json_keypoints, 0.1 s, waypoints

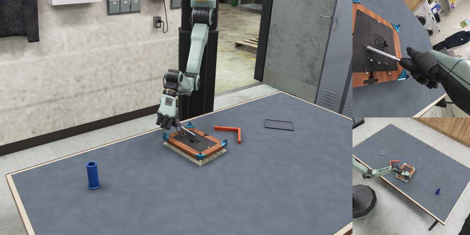R 719 -247 70, 0 -30 -96, 100 -4 1, 0, tips 79 115 94, 28 46 99, 7 40 85, -15 40 75. Base. Camera 2132 -265 836, -90 5 -44, 5 100 1
{"arm": {"points": [718.6, -211.5, 185.0, 708.9, -246.7, 70.3, 728.9, -247.5, 70.6], "thumb": [79.5, 115.5, 93.9], "index": [28.0, 46.0, 98.8], "middle": [6.6, 40.2, 84.9], "ring": [-14.8, 40.0, 75.4]}, "base": [0.0, 0.0, 0.000]}

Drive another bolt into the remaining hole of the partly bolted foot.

{"arm": {"points": [718.1, -192.0, 185.8, 708.2, -227.0, 71.0, 728.1, -228.0, 71.3], "thumb": [79.0, 114.5, 95.8], "index": [28.2, 47.9, 90.1], "middle": [6.6, 43.7, 76.6], "ring": [-14.9, 42.7, 70.4]}, "base": [-0.7, 0.0, 0.000]}
